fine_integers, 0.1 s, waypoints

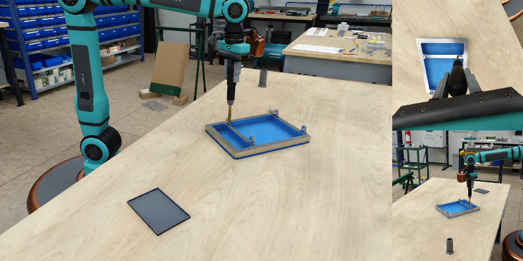R 602 76 216, 0 -1 -100, -83 56 0, 35. Base. Camera 826 -944 518, -30 85 -44, 94 33 0
60229,7615,21609,14691,-27682,80,3479,0,0,0

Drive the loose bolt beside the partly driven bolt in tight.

60278,7617,21564,14702,-27723,84,5,-27,-20,-3
